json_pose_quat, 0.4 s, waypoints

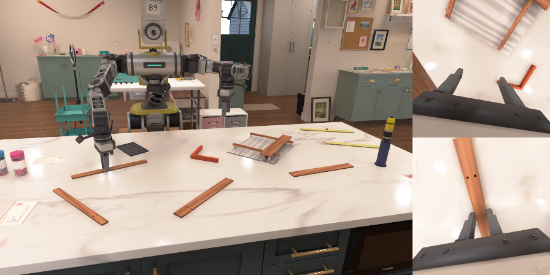R 612 -244 16, 0 0 -100, -94 -35 0, 26. L 400 329 172, 0 0 -100, 87 -49 1, 80. Base. Camera 1789 -96 559, -92 21 -34, 22 98 2
{"right": {"position": [0.612, -0.244, 0.016], "rotation": [0.000, 0.821, -0.571, 0.001], "gripper": 0.026}, "left": {"position": [0.400, 0.329, 0.172], "rotation": [0.003, 0.864, 0.504, 0.001], "gripper": 0.080}, "base": [0.000, 0.000, 0.000]}

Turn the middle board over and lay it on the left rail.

{"right": {"position": [0.611, -0.245, 0.057], "rotation": [-0.001, 0.821, -0.571, -0.001], "gripper": 0.016}, "left": {"position": [0.407, 0.303, 0.182], "rotation": [0.060, 0.787, 0.612, -0.044], "gripper": 0.067}}
